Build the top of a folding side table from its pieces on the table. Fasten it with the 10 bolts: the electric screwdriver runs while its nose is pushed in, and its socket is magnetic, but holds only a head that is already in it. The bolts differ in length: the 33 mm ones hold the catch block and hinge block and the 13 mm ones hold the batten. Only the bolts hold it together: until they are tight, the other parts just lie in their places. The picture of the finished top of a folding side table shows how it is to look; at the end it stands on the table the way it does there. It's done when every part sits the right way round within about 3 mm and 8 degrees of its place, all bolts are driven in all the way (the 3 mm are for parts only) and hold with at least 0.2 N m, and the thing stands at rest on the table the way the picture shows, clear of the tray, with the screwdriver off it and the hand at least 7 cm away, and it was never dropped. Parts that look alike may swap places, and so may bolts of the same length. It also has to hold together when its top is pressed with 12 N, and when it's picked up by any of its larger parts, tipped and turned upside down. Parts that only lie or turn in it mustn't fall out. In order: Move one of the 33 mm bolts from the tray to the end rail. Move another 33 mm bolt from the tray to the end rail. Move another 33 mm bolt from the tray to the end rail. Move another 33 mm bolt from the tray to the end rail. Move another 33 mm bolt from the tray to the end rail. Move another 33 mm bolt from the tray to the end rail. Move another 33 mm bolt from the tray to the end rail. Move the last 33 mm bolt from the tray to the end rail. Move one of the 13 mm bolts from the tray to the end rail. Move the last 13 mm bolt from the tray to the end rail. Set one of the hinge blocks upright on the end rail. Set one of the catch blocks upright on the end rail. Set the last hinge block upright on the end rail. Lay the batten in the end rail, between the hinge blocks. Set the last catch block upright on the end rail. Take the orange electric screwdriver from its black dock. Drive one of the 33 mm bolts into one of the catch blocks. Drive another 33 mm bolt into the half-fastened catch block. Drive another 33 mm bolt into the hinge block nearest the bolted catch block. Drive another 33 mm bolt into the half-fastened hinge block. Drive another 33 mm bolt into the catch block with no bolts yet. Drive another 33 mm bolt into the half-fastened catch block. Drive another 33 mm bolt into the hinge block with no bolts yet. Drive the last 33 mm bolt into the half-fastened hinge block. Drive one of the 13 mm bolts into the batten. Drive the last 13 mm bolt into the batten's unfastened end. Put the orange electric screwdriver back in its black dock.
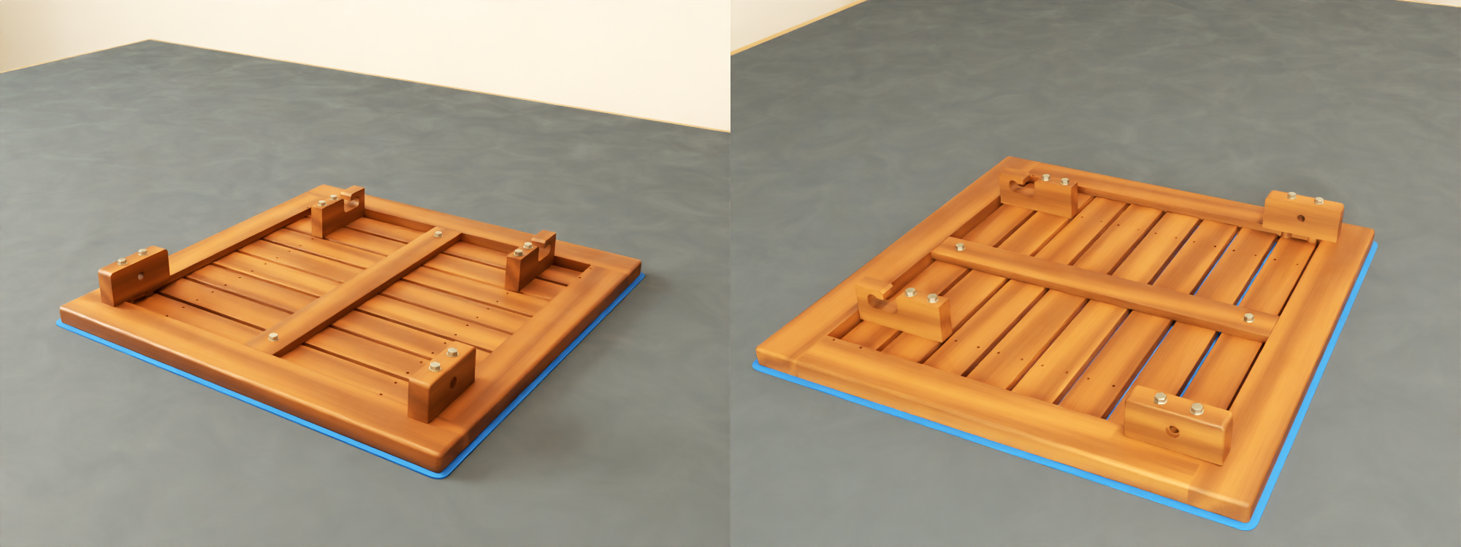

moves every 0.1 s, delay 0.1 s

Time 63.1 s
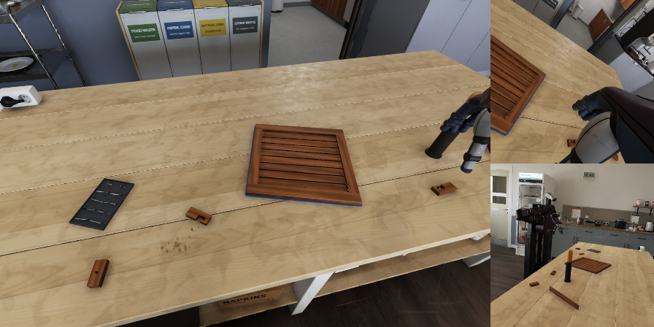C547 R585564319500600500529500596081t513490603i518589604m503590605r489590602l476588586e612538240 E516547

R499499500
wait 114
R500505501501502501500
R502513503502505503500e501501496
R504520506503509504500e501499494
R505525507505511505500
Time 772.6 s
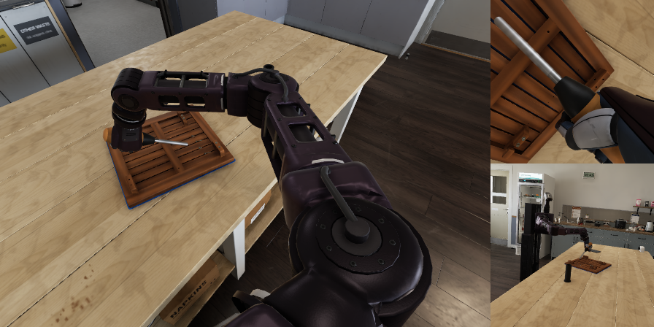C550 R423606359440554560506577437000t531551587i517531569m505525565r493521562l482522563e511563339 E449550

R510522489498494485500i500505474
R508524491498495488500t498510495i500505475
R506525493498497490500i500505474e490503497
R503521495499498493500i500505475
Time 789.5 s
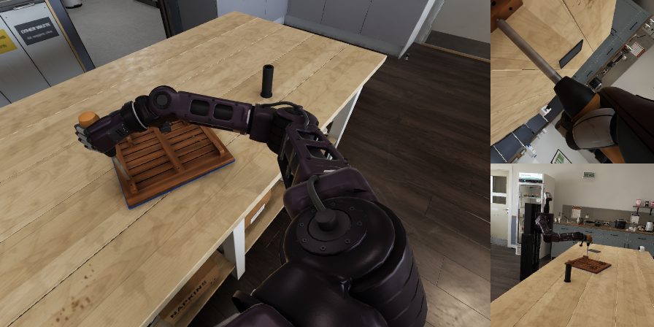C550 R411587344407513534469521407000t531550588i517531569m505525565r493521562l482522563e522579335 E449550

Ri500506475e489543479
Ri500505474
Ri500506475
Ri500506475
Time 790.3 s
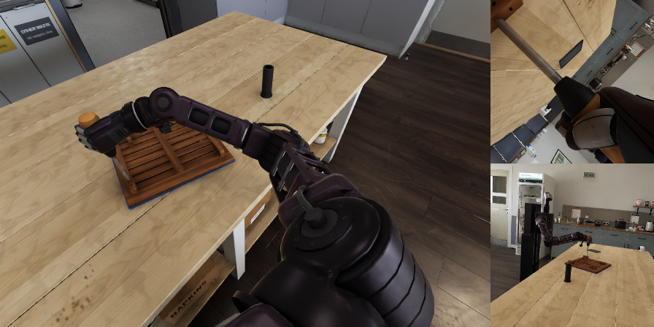C550 R411587344407513534469521407000t531550588i517530568m505525565r493521562l482522563e518589330 E449550

hold
hold
hold
hold
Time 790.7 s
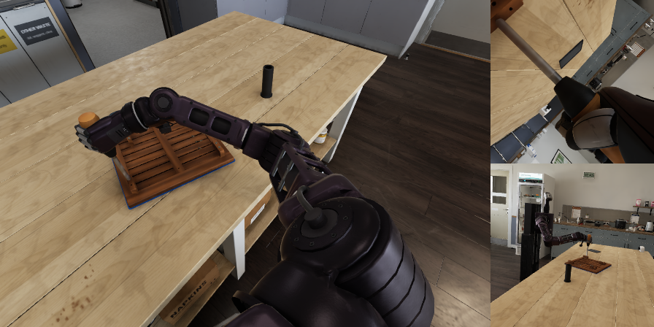C550 R411587344407513534469521407000t531550588i517530568m505525565r493521562l482522563e518589330 E449550

hold
hold
hold
R500503499
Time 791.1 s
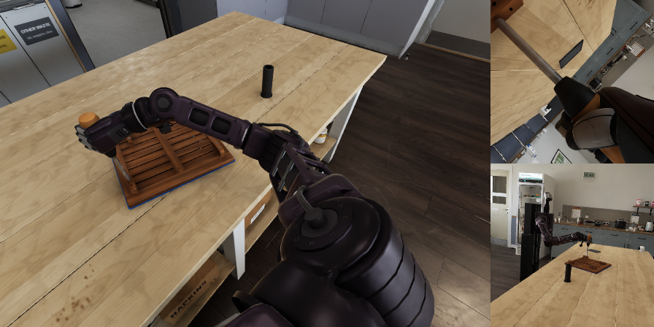C550 R411587344407513534469521407000t531550588i517530568m505525565r493521562l482522563e519589330 E449550

hold
R500503499
R500503499
hold
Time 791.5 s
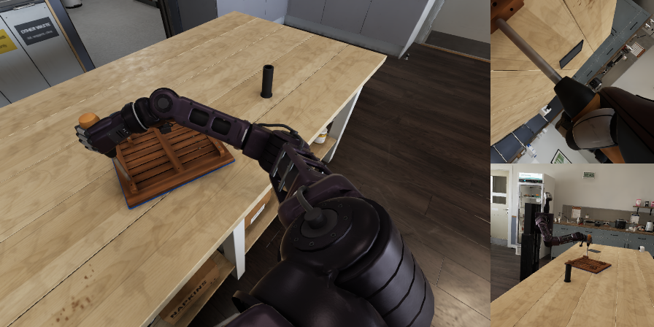C550 R411587344407513534469521407000t531550588i517530568m505525565r493521562l482522563e518589330 E449550

R500504499
hold
hold
hold
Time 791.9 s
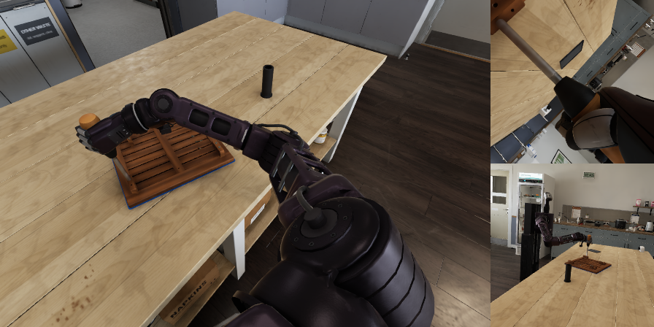C550 R410588344407513534469521407000t531550588i517530568m505525565r493521562l482522563e518590330 E449550

hold
R501503499
R501504499
R500504499
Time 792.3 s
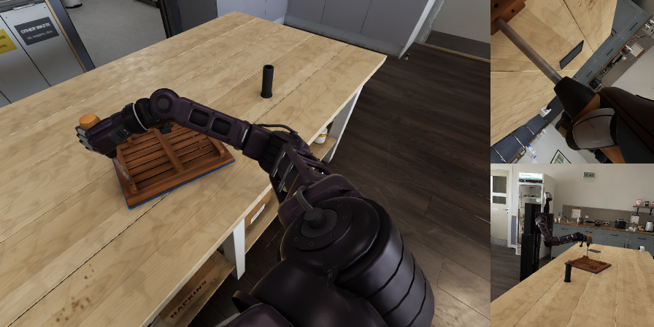C550 R411588344407513533470521407000t530550588i517530568m505525565r493521562l482522563e518590330 E449550

hold
Rm501514482
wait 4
Rm500514482
Rr499514481
hold
hold
Rm499514482
Ri499506475
hold
hold
Re485532477
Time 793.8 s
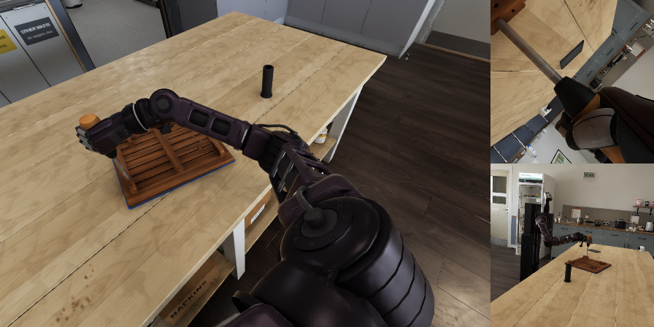C550 R410588344407513534469521407000t530550588i516530568m504525565r493521562l482523563e518590330 E449550

Ri500506475
hold
hold
hold
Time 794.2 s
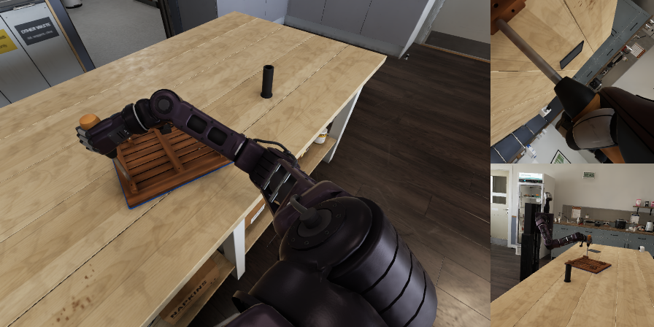C550 R411588344407513533470521407000t530550588i516530568m504525565r493521562l482523563e514597325 E449550

R500504499m500514482
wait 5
Rm501514482
hold
hold
Rr498513481
hold
hold
Rm500514482
hold
hold
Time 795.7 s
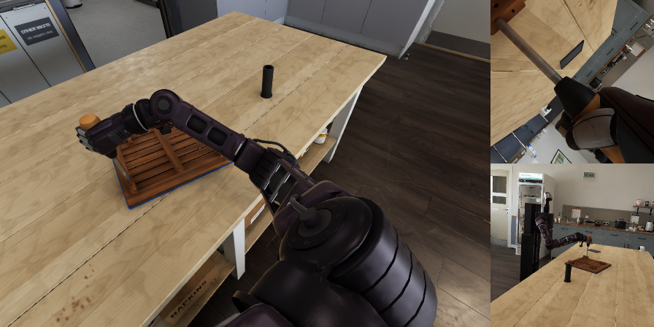C550 R410588344407513534469521407000t530550588i516530568m505525565r493521562l482523563e514597325 E449550

hold
Ri501506475m499514482
R500499499
R500493499
R500490499500501499500
R499489498502502497500i500506475
R497487498504502494500
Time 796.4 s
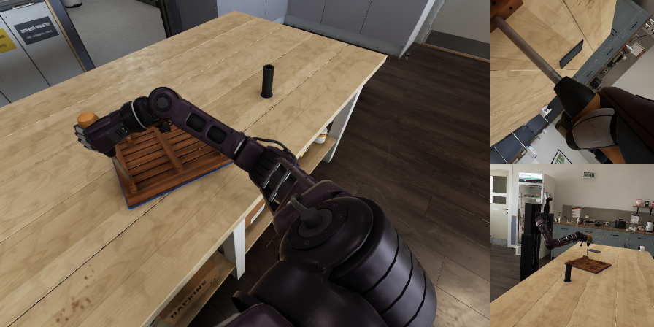C550 R411587343407514534469521407000t531551588i517530568m504525565r493521562l482523563e514596325 E449550

R495493498506502491500
R496499503508503488500m500514482
R500503509510504485500
R503506513510504484500
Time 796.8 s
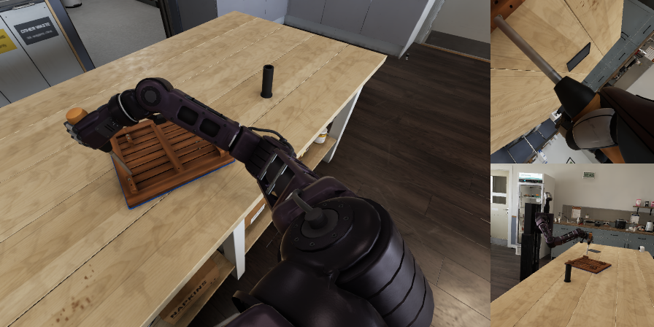C550 R409584344410521539469533411000t531551588i517530568m504525565r493521562l482523563e512591328 E449550

R505508515511504484500
R505509515511504484500
R506510515511504485500
R506513515511504485500
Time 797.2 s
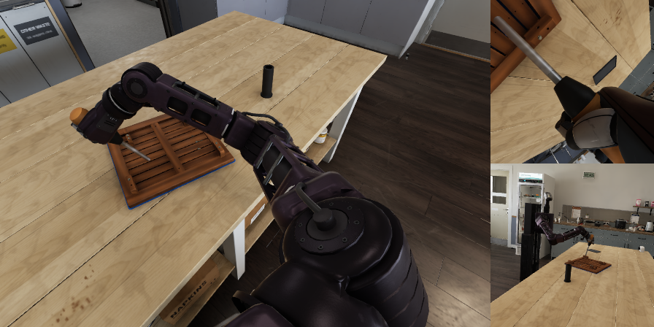C550 R411589351419534548474553419000t531551588i517530568m504525565r493521562l482523563e509584332 E449550

R507515515511503485500i499506475e496487505
R507517515512503485500i499507476r499513481e498485506
R509519515512504485500i499506475
R509520515512504485500i500507476e496489503
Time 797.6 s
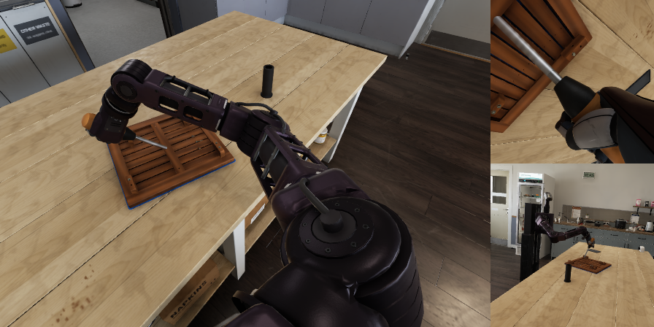C550 R414596359430541559484571431000t531551588i516530568m504525565r493521562l482523563e508579334 E449550

R508521515512503485500i500506475
R508522515512502486500
R507524511510502487500
R506525508508502489500m501514482
